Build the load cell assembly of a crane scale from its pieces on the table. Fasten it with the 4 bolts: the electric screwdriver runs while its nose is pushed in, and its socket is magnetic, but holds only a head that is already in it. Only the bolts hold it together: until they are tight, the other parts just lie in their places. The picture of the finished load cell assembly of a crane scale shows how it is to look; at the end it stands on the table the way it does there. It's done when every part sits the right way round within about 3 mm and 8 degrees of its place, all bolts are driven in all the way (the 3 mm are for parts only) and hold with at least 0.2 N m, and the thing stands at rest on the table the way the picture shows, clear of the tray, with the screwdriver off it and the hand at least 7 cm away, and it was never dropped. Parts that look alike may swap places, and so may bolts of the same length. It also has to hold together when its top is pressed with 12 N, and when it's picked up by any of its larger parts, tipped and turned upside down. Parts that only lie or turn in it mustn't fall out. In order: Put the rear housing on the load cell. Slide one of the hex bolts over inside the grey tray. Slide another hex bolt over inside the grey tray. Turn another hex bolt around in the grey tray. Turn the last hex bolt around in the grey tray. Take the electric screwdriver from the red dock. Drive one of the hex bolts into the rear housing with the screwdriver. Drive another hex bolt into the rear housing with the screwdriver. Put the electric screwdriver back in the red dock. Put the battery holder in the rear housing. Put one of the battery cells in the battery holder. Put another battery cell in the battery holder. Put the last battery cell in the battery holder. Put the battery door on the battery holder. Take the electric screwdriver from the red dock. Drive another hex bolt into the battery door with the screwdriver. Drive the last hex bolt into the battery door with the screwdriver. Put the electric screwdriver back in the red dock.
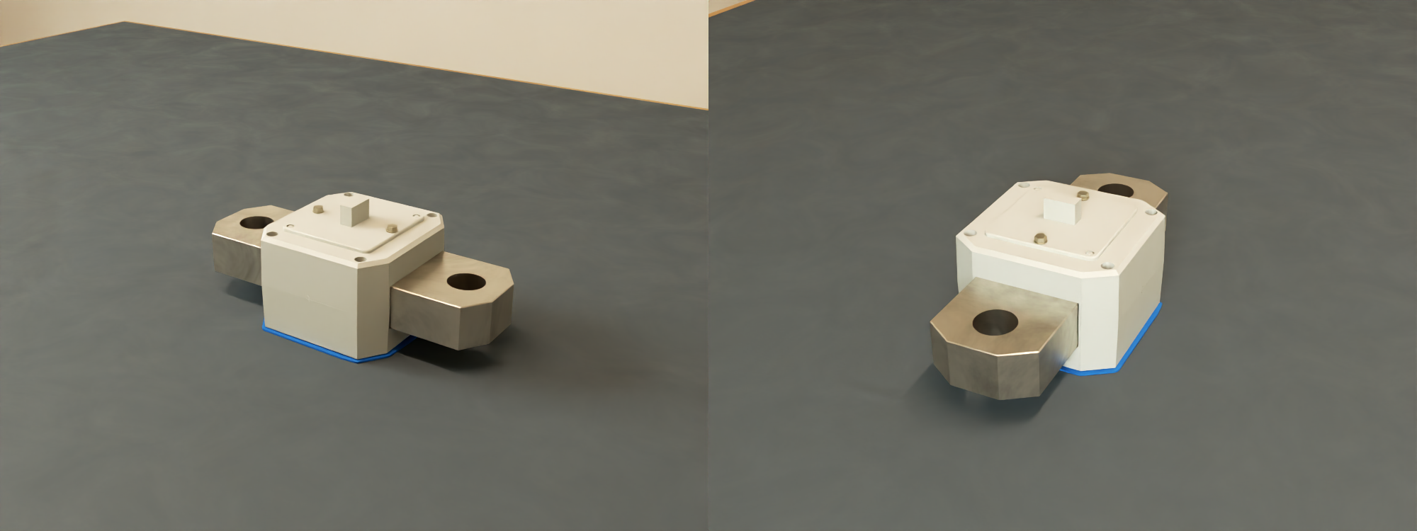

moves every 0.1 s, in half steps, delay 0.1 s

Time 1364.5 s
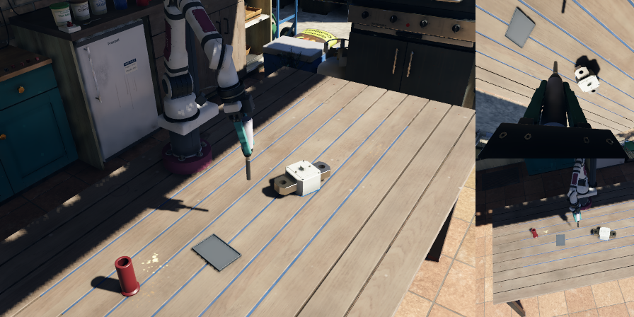C533 R500654494523597494524500597032

R419496433499514502500
R418498431499512502500
R416498428497512501500
R414500427497514501500
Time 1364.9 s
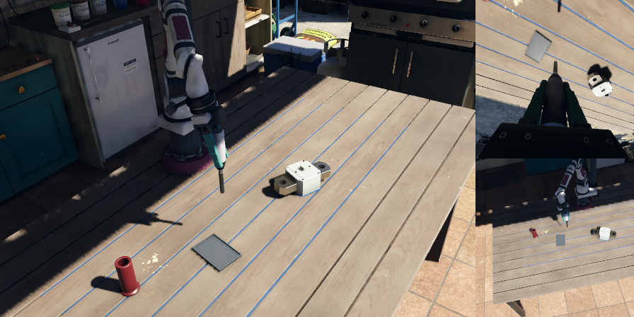C533 R483653479523597493533499594032

R413504433499514504500
R413506438499514504500
R419506439497514501500
R422504436497514501500
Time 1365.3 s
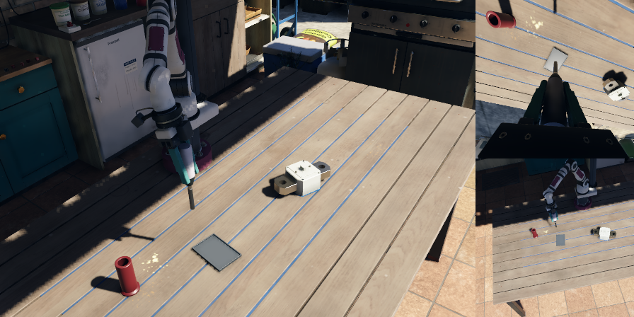C533 R465654465521597490543500590032

R421506432499514502500
R420508431499514502500
R418510435497514501500
R421512438497514501500
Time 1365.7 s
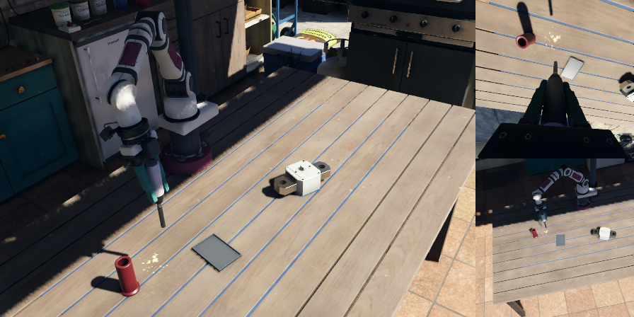C533 R447656450520597489552499586032

R426514438497512501500
R432514444497512501500
R440514451497510501500
R455512464497508501500
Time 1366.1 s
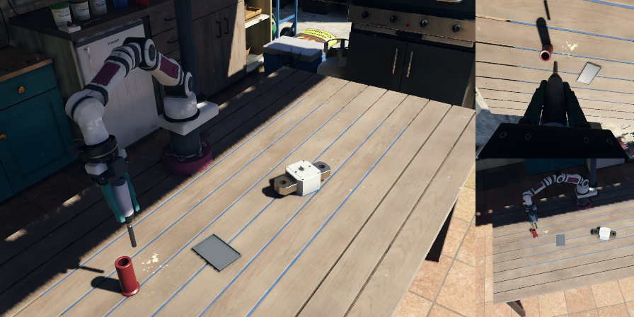C533 R433659439519597487559500581032

R472510476
R485506487
R496502494500502500500
hold
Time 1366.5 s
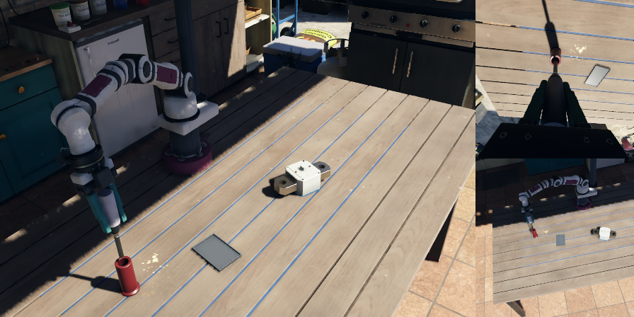C533 R429661435518597486561500580032

R500498500
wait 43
R500508500
R500522500
R500542500
